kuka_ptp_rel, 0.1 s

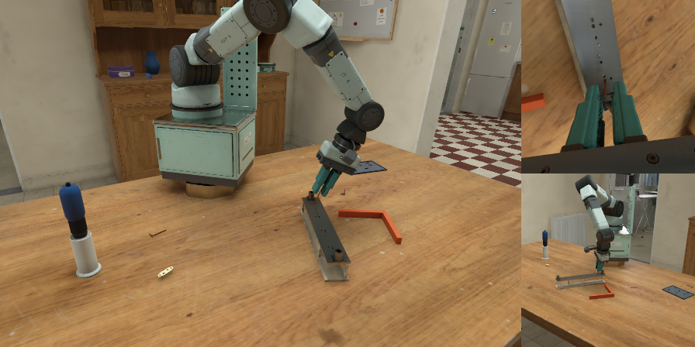R joints -50 61 39 101 -49 62 -81, 124 366 95, 8 -37 -92, 28 -88 38, 14. Camera 911 387 472, -89 -21 -40, -24 97 2

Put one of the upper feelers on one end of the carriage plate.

PTP_REL {A1 1.15, A2 -0.83, A3 0.30, A4 1.82, A5 -0.74, A6 -2.47, A7 0.33}
GRIP(0.0)
